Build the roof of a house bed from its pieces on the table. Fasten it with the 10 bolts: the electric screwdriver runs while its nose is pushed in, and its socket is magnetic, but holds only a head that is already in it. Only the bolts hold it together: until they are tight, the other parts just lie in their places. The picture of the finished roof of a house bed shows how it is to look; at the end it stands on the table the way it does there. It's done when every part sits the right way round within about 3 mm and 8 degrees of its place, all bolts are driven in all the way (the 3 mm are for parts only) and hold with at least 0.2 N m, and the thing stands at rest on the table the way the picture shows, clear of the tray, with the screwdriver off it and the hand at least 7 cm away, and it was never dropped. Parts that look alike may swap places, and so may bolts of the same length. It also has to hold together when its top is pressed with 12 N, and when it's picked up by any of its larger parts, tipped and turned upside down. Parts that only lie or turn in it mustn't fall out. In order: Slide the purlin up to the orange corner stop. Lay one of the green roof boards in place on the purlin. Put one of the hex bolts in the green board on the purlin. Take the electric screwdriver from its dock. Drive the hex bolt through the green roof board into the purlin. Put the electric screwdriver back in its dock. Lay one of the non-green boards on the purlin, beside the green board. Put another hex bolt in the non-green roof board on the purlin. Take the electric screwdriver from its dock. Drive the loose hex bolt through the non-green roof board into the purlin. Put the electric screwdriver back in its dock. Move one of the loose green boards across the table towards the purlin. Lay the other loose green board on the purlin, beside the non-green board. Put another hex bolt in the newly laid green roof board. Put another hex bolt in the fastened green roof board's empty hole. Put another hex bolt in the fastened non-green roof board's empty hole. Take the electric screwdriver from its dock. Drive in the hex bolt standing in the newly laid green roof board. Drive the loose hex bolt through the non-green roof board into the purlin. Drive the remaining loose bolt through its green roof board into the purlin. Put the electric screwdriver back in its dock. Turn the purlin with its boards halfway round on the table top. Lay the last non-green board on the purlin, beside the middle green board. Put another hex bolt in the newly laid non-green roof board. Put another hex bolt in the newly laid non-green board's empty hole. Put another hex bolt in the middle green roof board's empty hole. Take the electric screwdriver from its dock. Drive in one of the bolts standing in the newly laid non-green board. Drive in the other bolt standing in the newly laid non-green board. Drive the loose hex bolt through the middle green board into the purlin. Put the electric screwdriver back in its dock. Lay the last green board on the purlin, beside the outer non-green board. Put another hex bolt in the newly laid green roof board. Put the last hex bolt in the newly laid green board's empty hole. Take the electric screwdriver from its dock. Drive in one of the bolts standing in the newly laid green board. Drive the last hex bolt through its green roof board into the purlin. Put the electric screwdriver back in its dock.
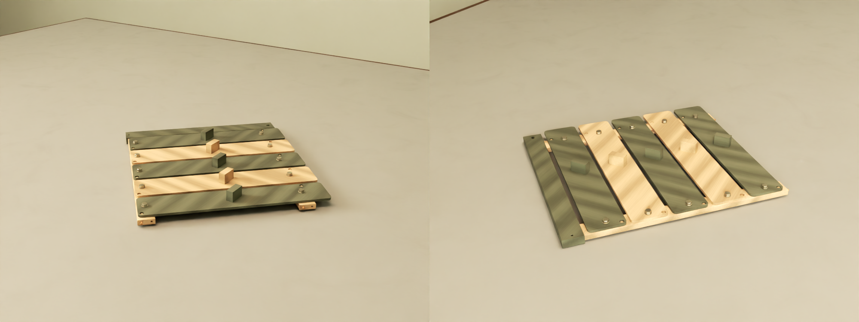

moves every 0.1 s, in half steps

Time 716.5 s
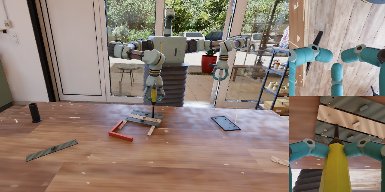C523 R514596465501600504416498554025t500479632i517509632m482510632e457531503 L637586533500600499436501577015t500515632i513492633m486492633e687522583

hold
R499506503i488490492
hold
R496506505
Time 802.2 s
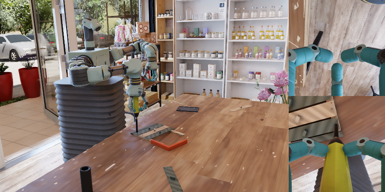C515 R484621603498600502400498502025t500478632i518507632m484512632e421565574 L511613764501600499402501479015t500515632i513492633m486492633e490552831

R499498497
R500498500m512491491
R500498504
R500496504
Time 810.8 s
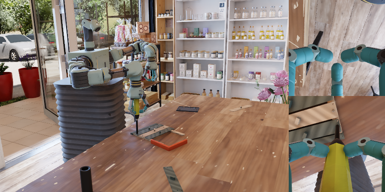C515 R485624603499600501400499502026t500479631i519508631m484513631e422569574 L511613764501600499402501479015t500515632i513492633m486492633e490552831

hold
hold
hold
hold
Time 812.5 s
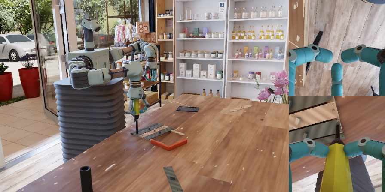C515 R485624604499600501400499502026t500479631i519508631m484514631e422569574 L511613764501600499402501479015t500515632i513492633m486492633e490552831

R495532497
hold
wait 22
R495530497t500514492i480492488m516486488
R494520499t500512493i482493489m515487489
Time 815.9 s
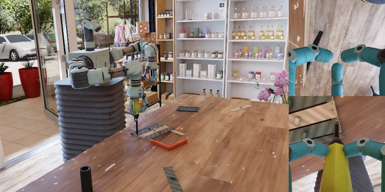C515 R485623603499600502400499502025t500479632i518508631m484513631e421568574 L511613764501600499402501479015t500515632i513492633m486492633e490552831

hold
Ri487494492
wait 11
Rm513492492
hold
hold
R498500504498500504500
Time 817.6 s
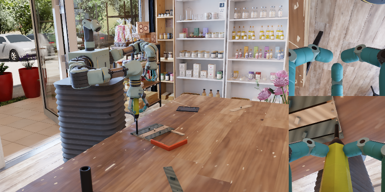C515 R485623603499600502400499502025t500479632i518508631m484513631e421568574 L511613764501600499402501479015t500515632i513492633m486492633e490552831

R504500509494500508500
R512502516488500514500
R522504523482500522500t500510494
R530506529476500528500
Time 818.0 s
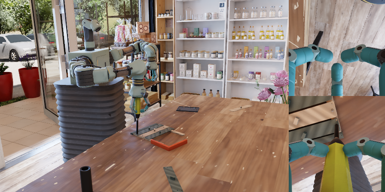C515 R487623605491600495400492502025t500478632i518507631m484513632e429567577 L511613764501600499402501479015t500515632i513492633m486492633e490552831

R532506533472500531500i487494491
R531508535472500531500
R529512531473500529500
R524510527478500524500
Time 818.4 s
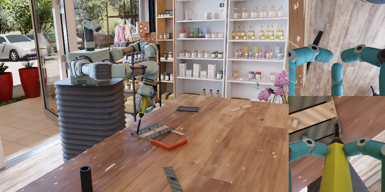C515 R493625611473594478404473505025t500479632i519507631m484513632e449562587 L511613764501600499402501479015t500515632i513492633m486492633e490552831

R516504517484500517500
R507496508491500509500
R501486503m512492491
R496480500501500498500i487493492
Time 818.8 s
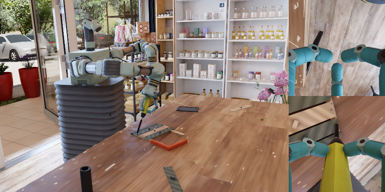C515 R495625613465589471406466507025t500478632i518507631m484513632e456560593 L511613764501600499402501479015t500515632i513492633m486492633e490552831

R491478495506500494500
R488476489510500490500
R481466481518500483500
R473456474524500476500
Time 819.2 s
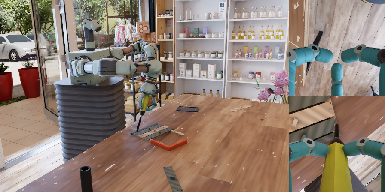C515 R493621611471593477404471505025t500478632i518507632m484513632e450559588 L511613764501600499402501479015t500515632i513492633m486492633e490552831

R466448470526500473500
R464446470527500471500e406512447
R467446469526500473500
R469452472524500476500
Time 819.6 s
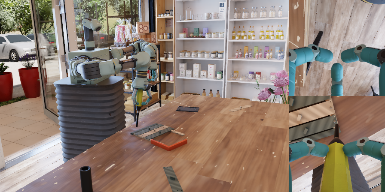C515 R488612606489599493401489502025t500478632i518507632m484513632e432560578 L511613764501600499402501479015t500515632i513492633m486492633e490551831

R475466480519500481500
R483480489512500486500
R491496495
R497504501
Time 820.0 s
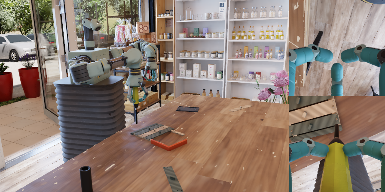C515 R485608603499600502400499501025t500478632i518507632m484513632e422562574 L511613764501600499402501479015t500515632i513492633m486492633e490551831

R499504502
R499500502i488493491
R497498501
hold
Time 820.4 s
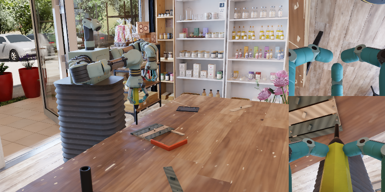C515 R485609603498600502400498501025t500478632i519507632m484513632e422562574 L511613764501600499402501479015t500515632i513492633m486492633e490551831

hold
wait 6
Ri488492491
hold
hold
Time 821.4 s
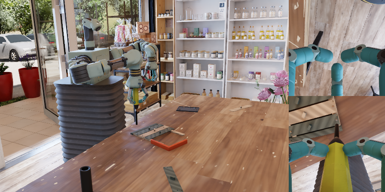C515 R485610603498600502400498501025t500478632i519507632m485513632e422562574 L511613764501600499402501479015t500515632i513492633m486492633e490551831

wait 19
Rt500510494
hold
hold
hold
B503495497
B508486491
B513474484
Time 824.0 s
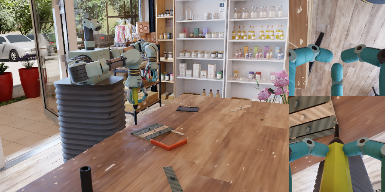C515 R484609599498600502400498503025t500478632i519507632m485513632e421562571 L513613759501600498402501481015t500515632i513492633m486492633e492551827

B518464478
B523455472
B527449468
B528444465
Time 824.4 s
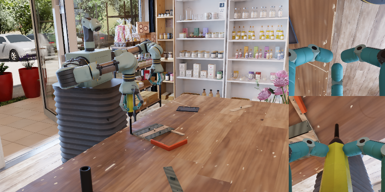C515 R477610569498600503401498512025t500478632i519507632m485513632e413562550 L520613726501600499401501489015t500515632i513492633m486492633e504551799

B529442464
B529442464
B528445466
B525450469
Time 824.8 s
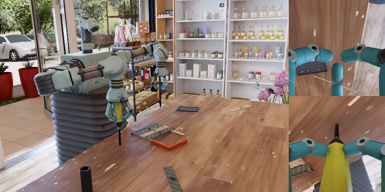C515 R466610535499600503402498522025t500478632i519507632m485513632e400562523 L525613687501600499400501500015t500515632i513492633m486492633e517551762

B522458473
R498492508500500500500 B517467479
B512477486
Rm512491490 B506488493
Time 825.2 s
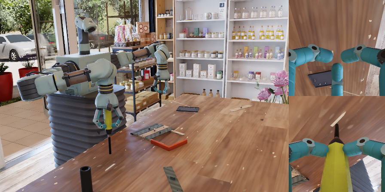C515 R458610517499600504404498527025t500478632i519507632m485513632e391562507 L526613666501600499400501505015t500515632i513492633m486492633e522552738

hold
hold
hold
hold
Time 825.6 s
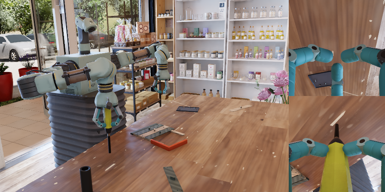C515 R458609518499600503404498527025t500478632i519507632m485513632e390562506 L526613667501600499400501505015t500515632i513492633m486492633e523552737

hold
hold
hold
hold
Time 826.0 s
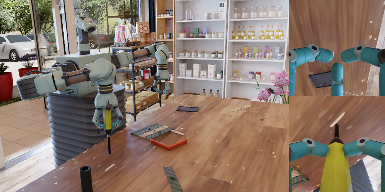C515 R458610517499600503404498527025t500478632i519507632m485513632e390562506 L526613666501600499400501505015t500515632i513492633m486492633e523551736

hold
hold
hold
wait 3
R496494495500504500500
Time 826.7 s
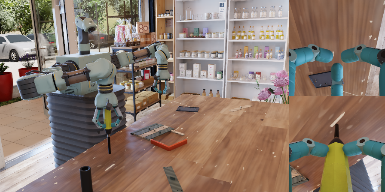C515 R458609518499600503404498527025t500478632i519507632m485513632e390562506 L526613666501600499400501505015t500515632i513492633m486492633e523551736

R492490485500510500500
R486482463500522500500
R476474442498534499500i488492491
R470466420498548499500
